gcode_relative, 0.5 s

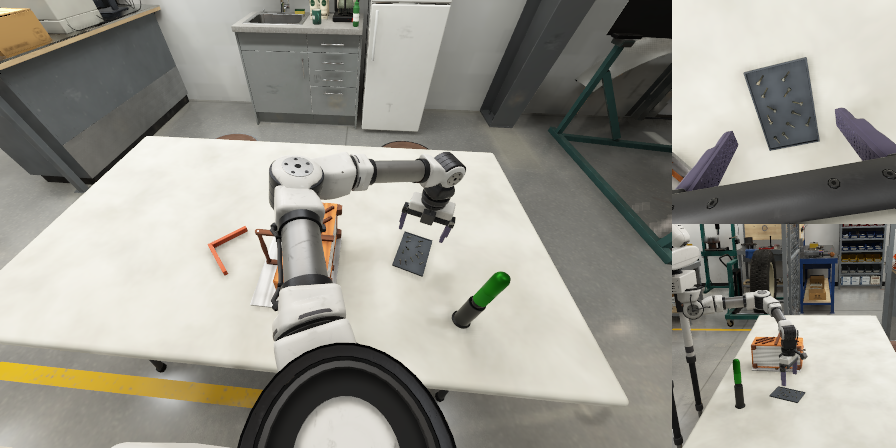R 751 -201 99, 0 0 -100, -33 -94 0, 110. Base. Head 5 49. Camera 247 7 687, 65 6 -76, 9 -100 0

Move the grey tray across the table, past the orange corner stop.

G91 G1 X-2.9 Y1.3 Z-14.6
